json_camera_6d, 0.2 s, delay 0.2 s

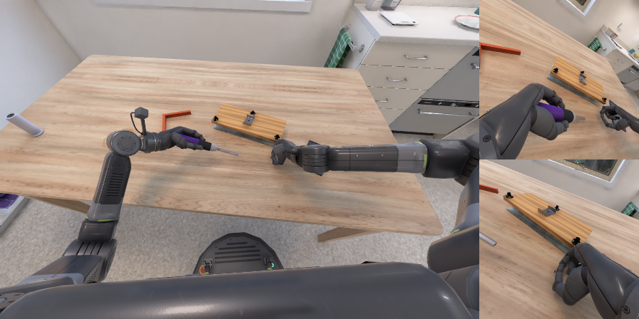R 133 -4 651, -36 47 81, 6 -85 52, 0, tips 18 39 106, 19 52 108, 6 44 67, -10 42 59, -22 41 54. L -141 -57 575, 89 34 31, 3 64 -77, 23, tips 15 -26 124, 23 -64 125, 7 -65 125, -11 -43 56, -22 -42 51. Base. Head -3 53. Camera 559, 0 -53 -84
{"right": {"position": [0.133, -0.004, 0.651], "rotation": [-0.933, -0.234, -0.275, 0.060, -0.851, 0.521], "gripper": 0.000, "thumb": [0.018, 0.039, 0.106], "index": [0.019, 0.052, 0.108], "middle": [0.006, 0.044, 0.067], "ring": [-0.010, 0.042, 0.059], "little": [-0.022, 0.041, 0.054]}, "left": {"position": [-0.141, -0.057, 0.575], "rotation": [0.460, -0.688, -0.561, 0.026, 0.642, -0.766], "gripper": 0.023, "thumb": [0.015, -0.026, 0.124], "index": [0.023, -0.064, 0.125], "middle": [0.007, -0.065, 0.125], "ring": [-0.011, -0.043, 0.056], "little": [-0.022, -0.042, 0.051]}, "base": [0.000, 0.000, 0.000], "head": [-0.059, 0.922]}

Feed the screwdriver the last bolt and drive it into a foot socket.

{"right": {"position": [0.069, -0.001, 0.651], "rotation": [-0.929, -0.226, -0.294, 0.045, -0.855, 0.517], "gripper": 0.000, "thumb": [0.018, 0.041, 0.105], "index": [0.019, 0.050, 0.106], "middle": [0.006, 0.044, 0.067], "ring": [-0.010, 0.042, 0.059], "little": [-0.021, 0.040, 0.054]}, "left": {"position": [-0.131, -0.036, 0.602], "rotation": [0.390, -0.647, -0.655, -0.029, 0.702, -0.711], "gripper": 0.008, "thumb": [0.018, -0.051, 0.116], "index": [0.021, -0.051, 0.120], "middle": [0.006, -0.054, 0.120], "ring": [-0.010, -0.043, 0.056], "little": [-0.021, -0.041, 0.051]}, "base": [0.000, 0.000, 0.000], "head": [-0.059, 0.922]}
